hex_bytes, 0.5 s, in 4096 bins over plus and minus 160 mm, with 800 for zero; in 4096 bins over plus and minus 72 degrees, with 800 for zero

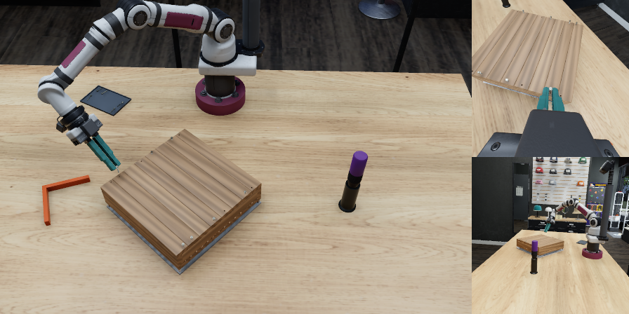R -335 946 832, 54 77 -34, -54 1 -84, 6. Camera 1080, -1 74 67, 100 1 0

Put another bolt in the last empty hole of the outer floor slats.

7D37FF83E800800800FF5
